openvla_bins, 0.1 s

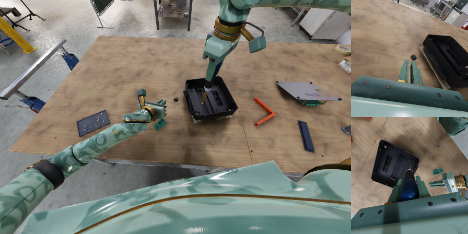R 127 -148 400, -1 50 87, -66 65 -38, 34. L -64 -73 574, 35 -44 82, 93 21 -28, 7. Base. Head -11 59. Camera 538, 0 -51 -86

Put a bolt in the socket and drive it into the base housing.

134 135 134 128 128 128 1 110 132 126 111 126 123 14 128 128 128 128 128
